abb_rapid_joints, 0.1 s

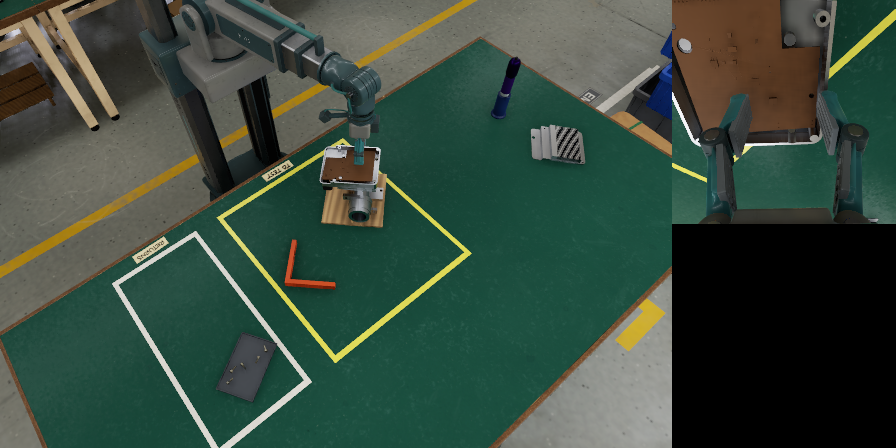R joints -9 92 42 42 -1 -93 -36, 584 84 156, -1 -1 -100, -70 71 0, 54. Torso joints 635. Base. Camera 1283 -489 1185, -45 31 -84, 62 78 -5
MoveAbsJ [-9.1,91.9,42.1,41.9,-0.7,-92.9,-35.7], vmax, fine, tool0;
g_MoveTo 54.1;
Set_torso [635.0];
Set_base [0.0,0.0,0.0];

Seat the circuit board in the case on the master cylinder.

MoveAbsJ [-10.0,91.0,42.3,42.1,-0.3,-91.4,-34.8], vmax, fine, tool0;
g_MoveTo 21.7;
Set_base [0.0,0.1,0.0];
